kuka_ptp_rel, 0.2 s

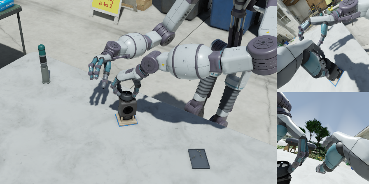R joints 19 21 -8 93 95 -25 -54, 758 -163 212, 61 58 -54, 59 13 80, 84, tips 21 6 153, 34 110 155, 9 110 154. L joints 87 31 -103 94 71 -34 16, 671 -60 162, -3 -5 -100, -57 82 -2, 50, tips 22 -23 153, 34 -93 155, 8 -93 154. Torso joints 563. Base. Camera 1482 913 1112, -54 -59 -60, -76 64 5

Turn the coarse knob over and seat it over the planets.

L: PTP_REL {A1 -0.26, A2 0.07, A3 0.22, A4 0.31, A5 -1.85, A6 -0.38, A7 2.48}
L: GRIP(35.2)
L: SET_middle({middle_x -0.4, middle_y 1.0, middle_z 0.1})
